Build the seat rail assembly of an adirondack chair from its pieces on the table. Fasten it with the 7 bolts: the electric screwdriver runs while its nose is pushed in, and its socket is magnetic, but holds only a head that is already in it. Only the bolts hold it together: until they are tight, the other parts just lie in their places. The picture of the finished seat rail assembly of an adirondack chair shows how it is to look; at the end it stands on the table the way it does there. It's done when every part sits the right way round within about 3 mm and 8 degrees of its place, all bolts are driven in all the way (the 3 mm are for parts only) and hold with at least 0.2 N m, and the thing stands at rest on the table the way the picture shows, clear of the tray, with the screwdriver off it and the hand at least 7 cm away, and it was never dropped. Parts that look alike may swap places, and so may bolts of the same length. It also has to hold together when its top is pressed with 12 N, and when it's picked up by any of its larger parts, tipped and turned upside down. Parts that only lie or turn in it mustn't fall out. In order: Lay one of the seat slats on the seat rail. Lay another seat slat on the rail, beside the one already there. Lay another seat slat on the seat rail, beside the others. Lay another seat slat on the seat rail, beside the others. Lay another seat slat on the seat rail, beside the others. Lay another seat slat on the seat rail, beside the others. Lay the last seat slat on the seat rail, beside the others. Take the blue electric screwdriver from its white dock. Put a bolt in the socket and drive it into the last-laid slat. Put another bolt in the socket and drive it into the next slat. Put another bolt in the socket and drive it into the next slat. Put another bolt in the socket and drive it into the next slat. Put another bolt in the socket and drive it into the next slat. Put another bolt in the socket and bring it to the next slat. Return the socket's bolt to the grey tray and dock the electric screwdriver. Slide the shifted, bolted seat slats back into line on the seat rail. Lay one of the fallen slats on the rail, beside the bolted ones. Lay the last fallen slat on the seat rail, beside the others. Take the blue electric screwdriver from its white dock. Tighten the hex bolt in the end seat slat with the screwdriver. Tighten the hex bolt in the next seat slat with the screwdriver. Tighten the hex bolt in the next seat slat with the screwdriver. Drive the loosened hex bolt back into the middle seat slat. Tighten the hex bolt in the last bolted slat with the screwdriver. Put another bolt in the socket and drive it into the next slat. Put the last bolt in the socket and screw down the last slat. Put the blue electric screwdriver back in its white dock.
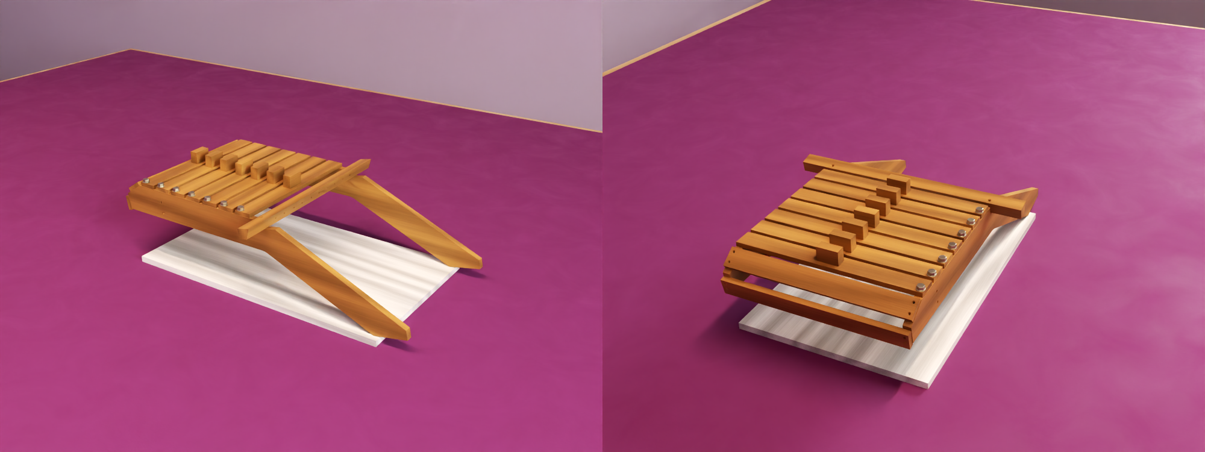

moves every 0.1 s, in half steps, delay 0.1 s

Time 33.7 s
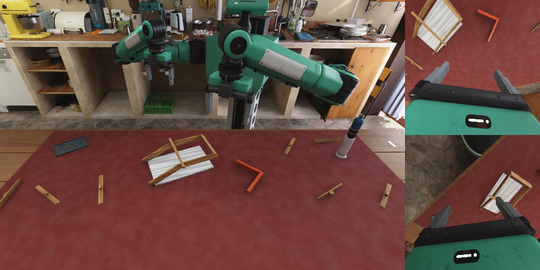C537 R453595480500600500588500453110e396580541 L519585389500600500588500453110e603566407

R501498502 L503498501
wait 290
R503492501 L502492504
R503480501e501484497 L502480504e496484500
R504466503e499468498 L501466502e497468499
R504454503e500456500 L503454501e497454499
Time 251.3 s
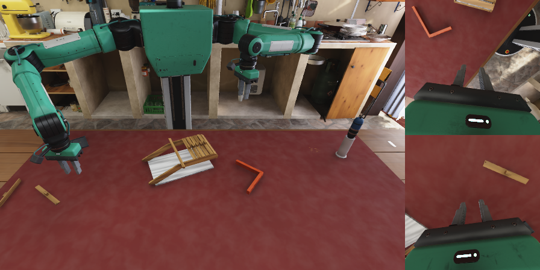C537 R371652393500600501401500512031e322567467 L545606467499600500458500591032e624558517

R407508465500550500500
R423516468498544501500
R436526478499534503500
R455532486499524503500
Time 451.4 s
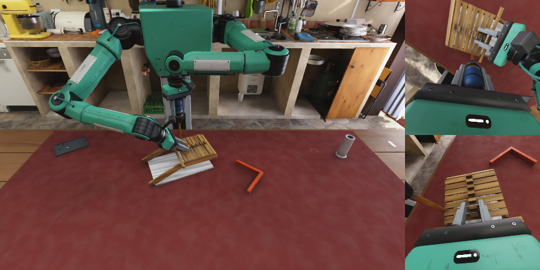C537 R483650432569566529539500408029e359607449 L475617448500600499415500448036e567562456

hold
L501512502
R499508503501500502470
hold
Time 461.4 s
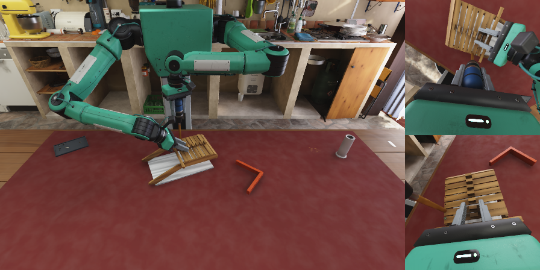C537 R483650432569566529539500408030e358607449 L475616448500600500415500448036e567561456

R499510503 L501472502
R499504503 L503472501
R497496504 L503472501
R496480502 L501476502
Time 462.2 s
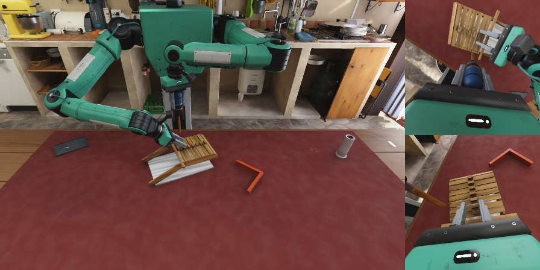C537 R478643432567568529538501408030e354602449 L475608448500600500415500448036e567557456

R426492513502508514500
R412502520504510518500
R407508527504512518500
R404512531503514521500
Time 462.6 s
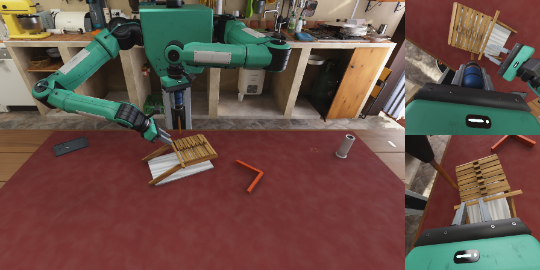C537 R460643435561575526531508405030e341594455 L475608448500600500415500448036e567557456

R399512531503514521479
R399512526503512521500
R398516523503514521500
R399518524501514521500
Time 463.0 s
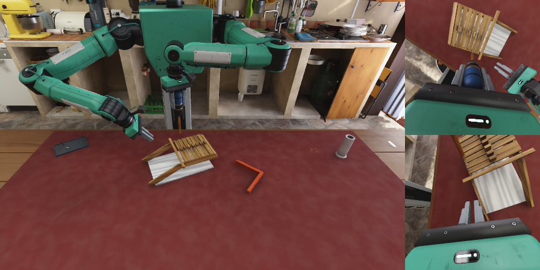C537 R438646441551583522519514403009e327582466 L475608448500600500415500448036e567557456

R397518525501514521500
R395518526501514521500
R391520528501516521500
R390516531501516520500
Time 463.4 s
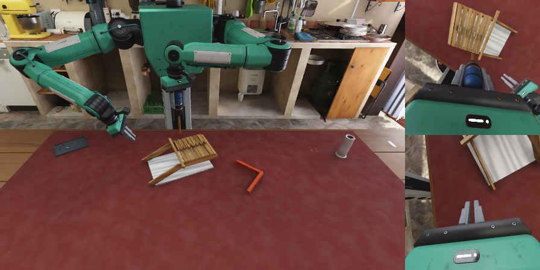C537 R415650446540590517506516401009e317568478 L475608448500600500415500448036e567557456

R394512533501516520500
R398514533499516521500
R402518532498516519500
R401516530498516519500
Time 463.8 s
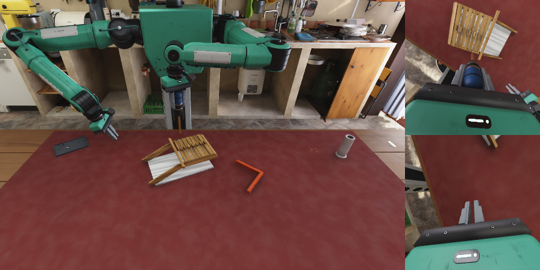C537 R393654452529595512491515402009e312552489 L475608448500600500415500448036e568557456

R400512528498516519500
R399512529496516520500e496442538
R397514530496518520500
R399514526495518518500
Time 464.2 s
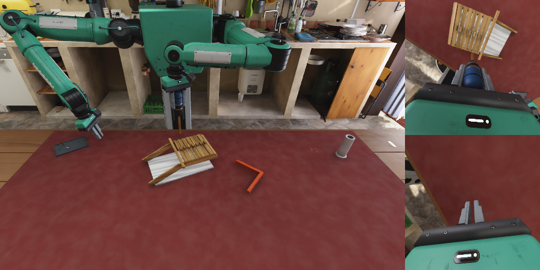C537 R371657458517598507477511403009e311538498 L475608448500600500415500448036e568557456

R399514524495518518500
R401510521495516518500
R406510521494516516500
R420520523495514513500
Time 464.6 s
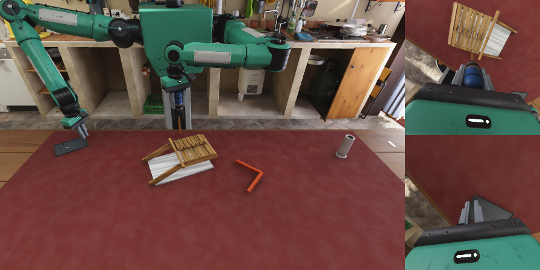C537 R350660462506600502464504407009e312529502 L475608448500600500415500448036e568557456

R440530522496510511500
R461534516497506508500
R480532510
R495524504499502503500
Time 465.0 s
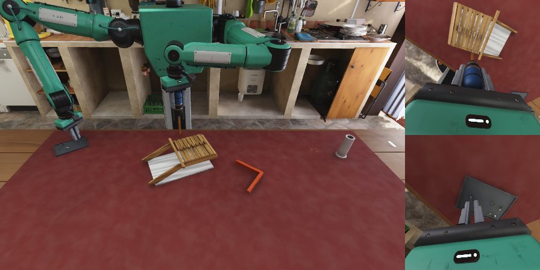C537 R341667466500600500459500409009e311531501 L475608448500600500415500448036e568557456

R502516504
hold
hold
hold
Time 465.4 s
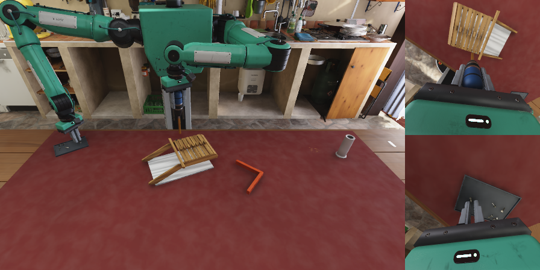C537 R341669466500600500459500409009e311533500 L475608448500600500415500448036e568557456

hold
hold
hold
hold
R501498502
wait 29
R504500503
R504504503
R504506505500502500500
R503506505
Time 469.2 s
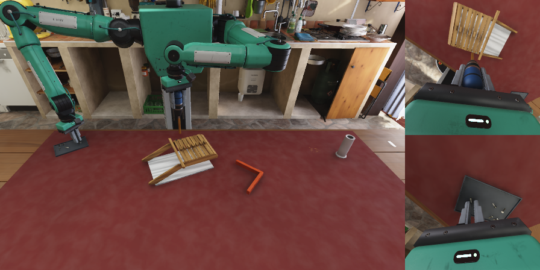C537 R341670466500600500458500409009e311534500 L475608448500600500415500448036e568557456

R502506504
R502504504
R502504504
R502502504
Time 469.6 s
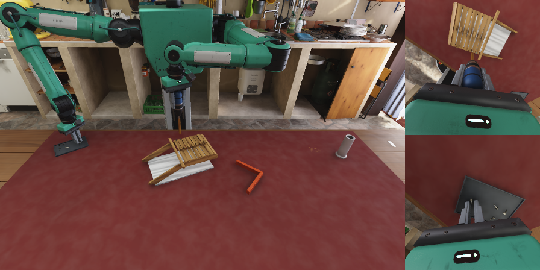C537 R341672466500600500458500409009e311535499 L475608448500600500415500448036e568557456

R501502502
hold
R501500502
hold
R501502502
R501498502
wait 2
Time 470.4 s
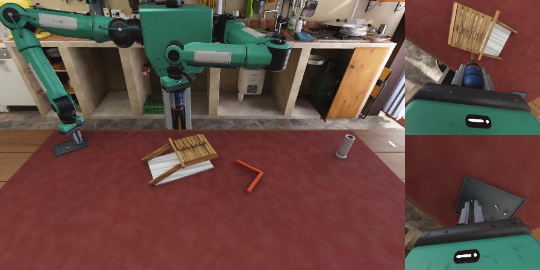C537 R341672466500600500458500409009e311535499 L475608448500600500415500448036e568557456

hold
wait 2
R501498502500500500491
hold
hold
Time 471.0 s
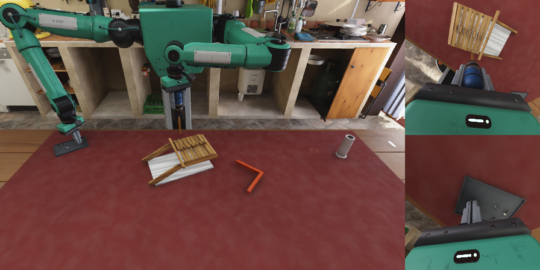C537 R341672466500600500458500409002e311535499 L475608448500600500415500448036e568557456

hold
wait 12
R502494504 L496494506
R502488504 L489492514
R507480501501498497500 L475488526
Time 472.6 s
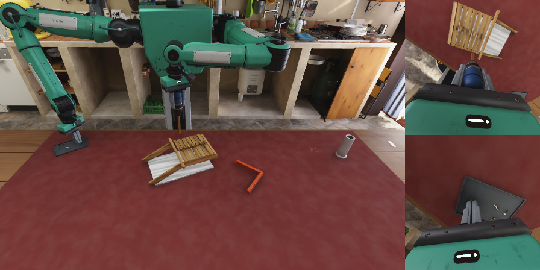C537 R341671466500600500458500409001e311535499 L474608449500600500415500448036e566557455

R518472500502496495500 L461484539
R535466499506490488500 L447478552
R556464495511484481500 L438474561
R576468497515478471500 L437472562
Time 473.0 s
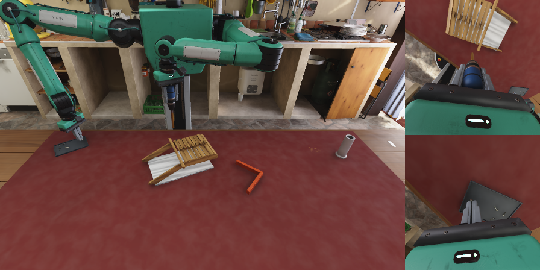C537 R348665465508600505465507407001e311531500 L463604458500600500415500448036e555555452

R595476499516474464500 L442476555
R606478498516472459500 L459482540
R614478496516470455500 L477488522
R614478496513470454500 L492492511
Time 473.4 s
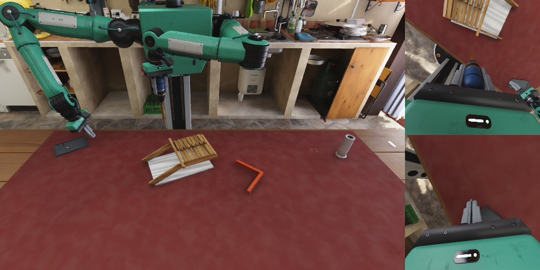C537 R369660464533592521489525404001e311538497 L454601467500600500415500448036e545553449

R613478494511472453500 L496494506
R608478494508474452500 L496494506
R606478493507476450500
R608478494506478448500 L498496505
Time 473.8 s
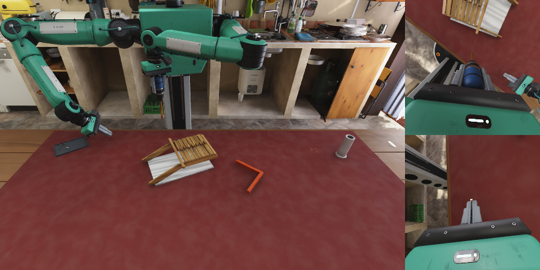C537 R392656463557574535518530407001e311551490 L453600467500600500415500448036e543553449

R610476494504480449500
R610476494502482448500
R605474492499484447500
R600474492499486447500e532578456
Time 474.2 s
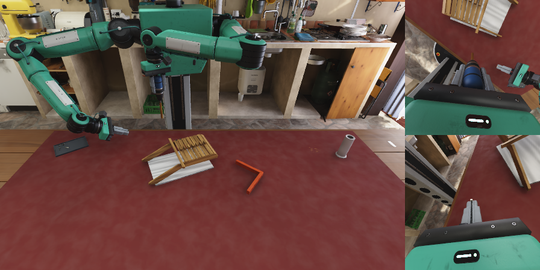C537 R415651461575547546541520411001e316568482 L452600468500600500415500448036e543553449

R599474490500488449500
R593476495499492456500
R584480504498496463500
R573486514497498475500
